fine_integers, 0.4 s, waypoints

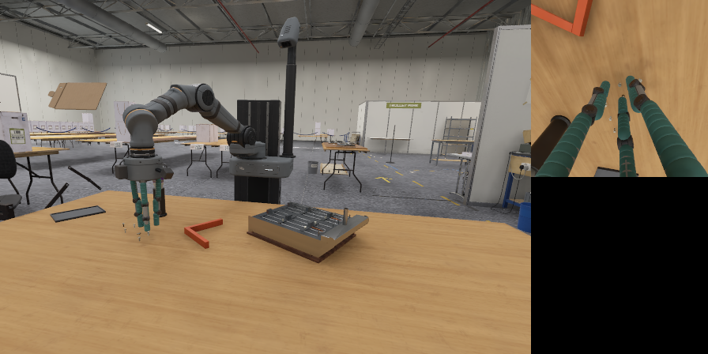R 662 -168 800, 0 1 -100, 87 49 0, 34. Base. Camera 1297 303 1086, -97 -18 -19, -19 98 2
66232,-16763,79958,-15900,-27048,-67,3402,0,0,0

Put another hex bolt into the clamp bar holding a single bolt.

66234,-16782,79556,-15709,-27158,-80,1505,4,-23,-2
